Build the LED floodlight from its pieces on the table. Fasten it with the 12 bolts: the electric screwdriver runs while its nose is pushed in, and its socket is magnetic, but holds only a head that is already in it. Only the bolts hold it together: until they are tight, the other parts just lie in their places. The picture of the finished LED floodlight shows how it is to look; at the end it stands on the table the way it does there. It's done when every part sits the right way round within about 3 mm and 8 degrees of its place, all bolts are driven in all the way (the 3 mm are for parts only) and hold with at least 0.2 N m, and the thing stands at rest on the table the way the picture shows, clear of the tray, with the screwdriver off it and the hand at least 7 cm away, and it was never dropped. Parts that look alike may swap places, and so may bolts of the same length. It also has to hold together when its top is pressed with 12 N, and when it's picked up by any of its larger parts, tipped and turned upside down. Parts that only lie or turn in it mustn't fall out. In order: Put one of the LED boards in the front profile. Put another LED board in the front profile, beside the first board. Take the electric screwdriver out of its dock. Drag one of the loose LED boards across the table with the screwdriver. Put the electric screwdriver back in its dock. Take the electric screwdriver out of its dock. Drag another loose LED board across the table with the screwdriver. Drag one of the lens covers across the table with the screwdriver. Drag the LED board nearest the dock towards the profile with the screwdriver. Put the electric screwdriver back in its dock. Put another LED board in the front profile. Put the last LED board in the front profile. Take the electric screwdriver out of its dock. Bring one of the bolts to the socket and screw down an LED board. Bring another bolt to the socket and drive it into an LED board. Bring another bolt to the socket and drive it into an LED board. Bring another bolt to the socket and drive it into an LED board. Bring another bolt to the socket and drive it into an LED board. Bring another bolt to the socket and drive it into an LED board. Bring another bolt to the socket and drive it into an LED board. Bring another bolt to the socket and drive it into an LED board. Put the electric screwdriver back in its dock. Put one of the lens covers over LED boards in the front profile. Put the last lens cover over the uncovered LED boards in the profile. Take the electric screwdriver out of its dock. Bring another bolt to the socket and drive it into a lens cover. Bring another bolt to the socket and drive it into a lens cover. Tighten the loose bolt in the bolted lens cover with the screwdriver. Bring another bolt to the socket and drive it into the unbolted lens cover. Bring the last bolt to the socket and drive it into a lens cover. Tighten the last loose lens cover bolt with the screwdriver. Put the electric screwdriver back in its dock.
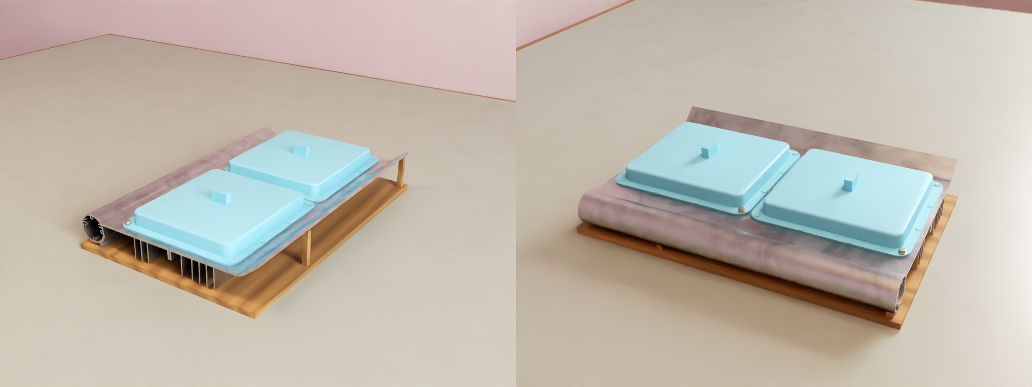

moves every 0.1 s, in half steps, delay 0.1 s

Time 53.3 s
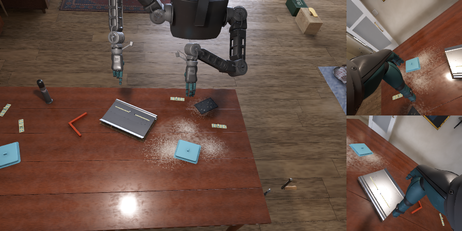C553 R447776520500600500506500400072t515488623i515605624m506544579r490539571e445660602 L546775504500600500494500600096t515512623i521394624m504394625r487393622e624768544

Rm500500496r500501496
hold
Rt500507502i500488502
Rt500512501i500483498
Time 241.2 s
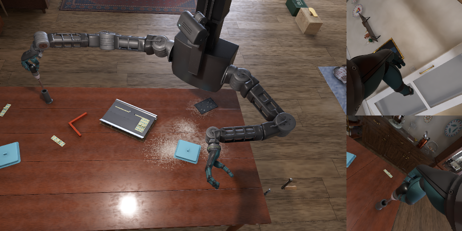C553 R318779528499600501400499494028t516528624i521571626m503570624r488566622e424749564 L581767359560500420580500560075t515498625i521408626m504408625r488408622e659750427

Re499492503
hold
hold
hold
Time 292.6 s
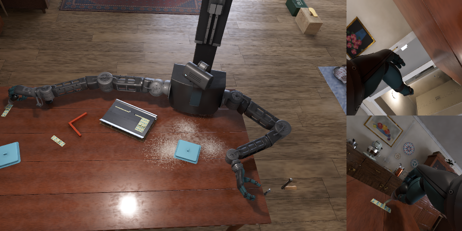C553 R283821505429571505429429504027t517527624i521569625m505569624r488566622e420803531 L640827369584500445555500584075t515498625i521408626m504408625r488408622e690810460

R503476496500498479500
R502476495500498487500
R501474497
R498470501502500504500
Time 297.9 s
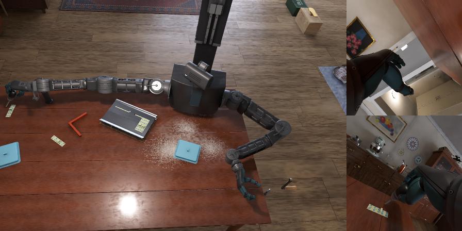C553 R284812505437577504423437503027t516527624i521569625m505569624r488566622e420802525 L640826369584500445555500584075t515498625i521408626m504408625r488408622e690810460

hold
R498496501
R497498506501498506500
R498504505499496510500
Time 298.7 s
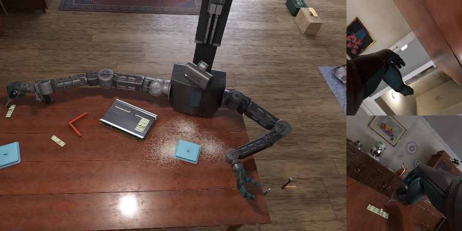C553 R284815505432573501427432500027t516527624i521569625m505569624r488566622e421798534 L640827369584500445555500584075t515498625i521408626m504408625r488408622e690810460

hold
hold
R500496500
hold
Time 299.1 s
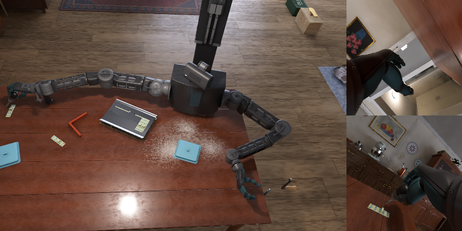C553 R284816505432573501427432500027t516527624i521569625m505569624r488566622e421798535 L640827369584500445555500584075t515498625i521408626m504408625r488408622e690810460

hold
hold
hold
Rt504534486
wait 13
R498498501499500503500
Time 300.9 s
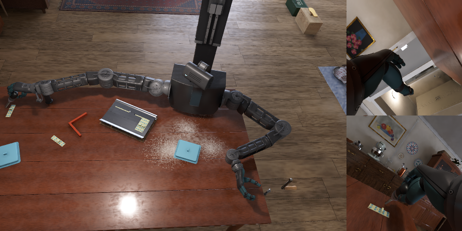C553 R284816505432573501427432500027t516527624i521569625m505569624r488566622e421798535 L640826369584500445555500584075t515498625i521408626m504408625r488408622e690810460

Rt505534486
hold
R499496498500500500500
Rt504534486
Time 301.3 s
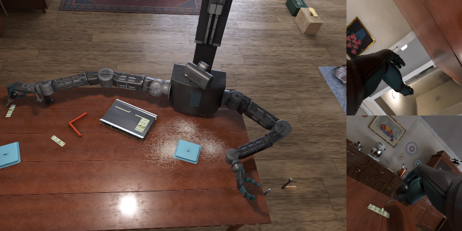C553 R284816505431573501427431500027t516527624i521569625m505569624r488566622e421798535 L640827369584500445555500584075t515498625i521408626m504408625r488408622e690810460

hold
hold
hold
hold
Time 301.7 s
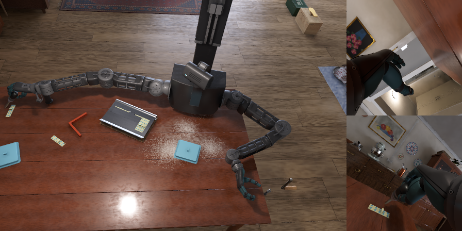C553 R284816505431573501427431500027t517527624i521569625m505569624r488566622e421798535 L640827369584500445555500584075t515498625i521408626m504408625r488408622e690810460

Rt503534486
hold
hold
hold
hold
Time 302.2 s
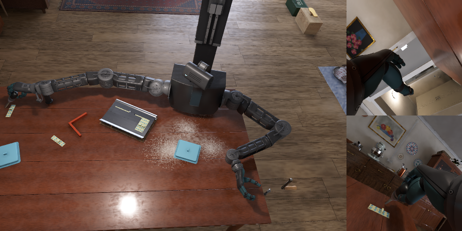C553 R284816505431573501427431500027t516527624i521569625m505569624r488566622e421798535 L640826369584500445555500584075t515498625i521408626m504408625r488408622e690810460

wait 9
R498502501
R499510503
R499516503499500498500
R501516502
R503510501499500498500
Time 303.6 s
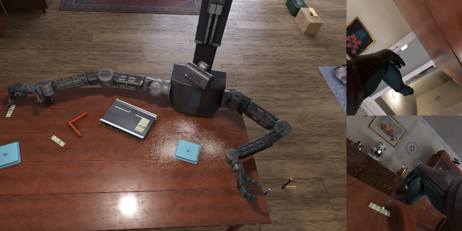C553 R284818506432573501427432501027t516527624i521569625m505569624r488566622e421798535 L640827369584500445555500584075t515498625i521408626m504408625r488408622e690810460

R506498499500500496500
R509488500500500491500
R513482500500500484500
R516480500500500479500
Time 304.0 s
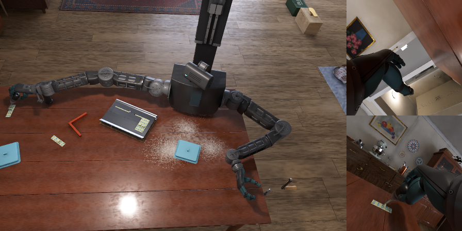C553 R286818506436577501423436501027t516527624i521569625m505569624r488566622e421796537 L640826369584500445555500584075t515498625i521408626m504408625r488408622e690810460

R521480500500500479500
R522482499500498484500
R524486498500498491500
R524492498499500494500
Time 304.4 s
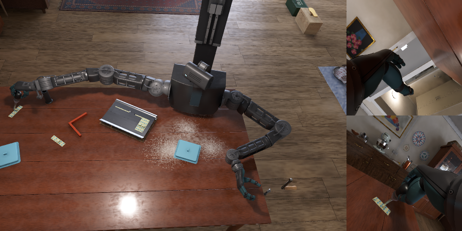C553 R291815505447585500415447500027t516527624i521569625m505569624r488566622e422791540 L640826369584500445555500584075t515498625i521408626m504408625r488408622e690810460

R525496500
R521494500m500492498
R508484502
R496472500
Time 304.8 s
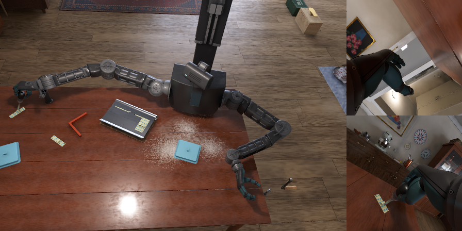C553 R296814505448586500414448501027t516527624i521569625m505569624r488566622e424787545 L640826369584500445555500584075t515498625i521408626m504408625r488408622e690810460

R490466499m500492497
R490472499
hold
R497496499
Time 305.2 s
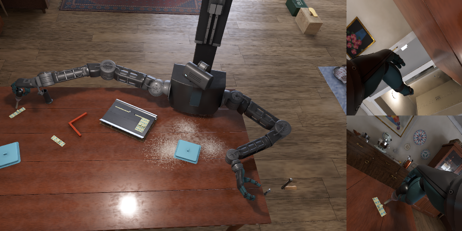C553 R295809505449586500414449501027t516527624i521569625m504569624r488566622e423788542 L640826369584500445555500584075t515498625i521408626m504408625r488408622e690810460

hold
hold
hold
hold
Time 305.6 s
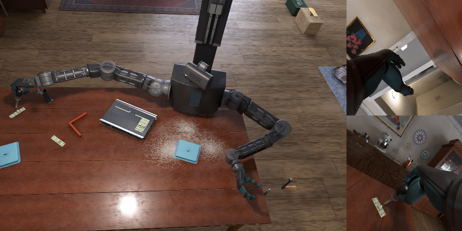C553 R294809505449586500414449501027t516527624i521569625m504569624r488566622e423789542 L640826369584500445555500584075t515498625i521408626m504408625r488408622e690810460

hold
hold
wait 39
R501500497501504502500
R500504487503514505500
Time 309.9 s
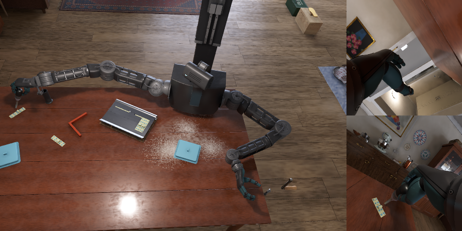C553 R294809505448586501414448501027t516527624i521569625m504569624r488566622e423788542 L640827369584500445555500584075t515498625i521408626m504408625r488408622e690810460

R499510478503522510500t503534486
R498516476501524511500
R498514483502520508500
R499508494503510505500m501491497
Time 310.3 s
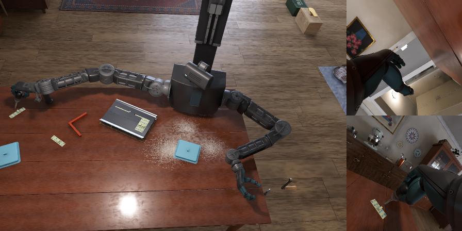C553 R294812501444582511419443514027t515527624i521569625m504569624r488566622e421793536 L640826369584500445555500584075t515498625i521408626m504408625r488408622e690810460

hold
hold
hold
Rt505534486
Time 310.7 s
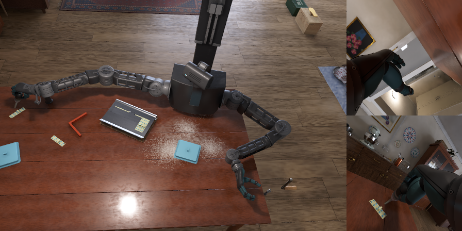C553 R294812501443582512420442514027t515527624i521569625m505569624r488566622e421793536 L640827369584500445555500584075t515498625i521408626m504408625r488408622e690810460

hold
hold
hold
hold
hold
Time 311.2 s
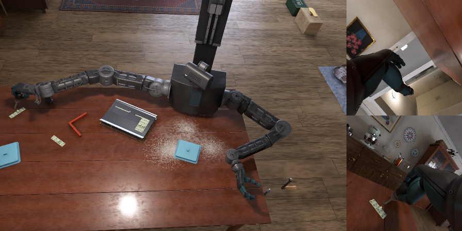C553 R294812501443582512420442514027t516527624i521569625m505569624r488566622e421793536 L640827369584500445555500584075t515498625i521408626m504408625r488408622e690810460

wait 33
R497502499
R496512502
R498520501
R499516498
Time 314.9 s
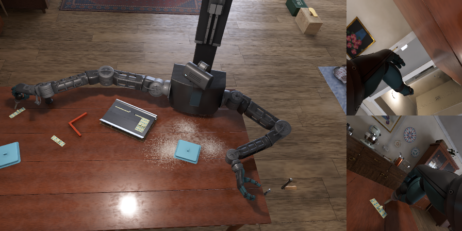C553 R294815502443582512420442514027t516527624i521569625m505569624r488566622e421794536 L640826369584500445555500584075t515498625i521408626m504408625r488408622e690810460

R501510497
R503504494
R507498492499500498500
R511494487499500494500
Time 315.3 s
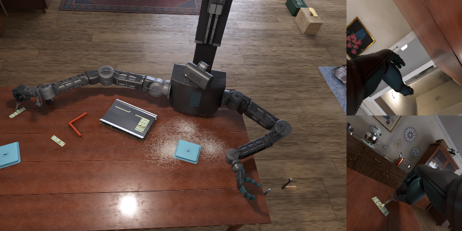C553 R295817500444582512419443514027t516527624i521569625m505569624r488566622e421794536 L640827369584500445555500584075t515498625i521408626m504408625r488408622e690810460

R514492483499500494500
R516494480499500494500
R518492479499500494500
R518494479
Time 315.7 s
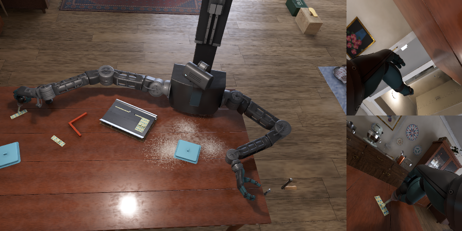C553 R298816496448585511416447515027t516527624i521569625m505569624r488566622e421793536 L640826369584500445555500584075t515498625i521408626m504408625r488408622e690810460

R518496479499500498500
R519496481
R514492483
R503480494
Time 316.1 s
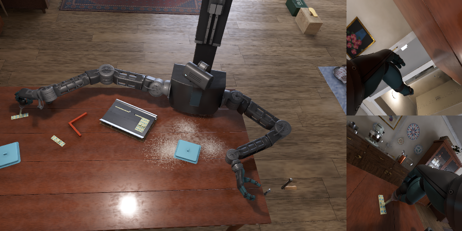C553 R302815492449585511416448515027t516527624i521569625m505569624r488566622e422792537 L640827369584500445555500584075t515498625i521408626m504408625r488408622e690810460

R495470503
R492466507
R494474506500500500500
hold
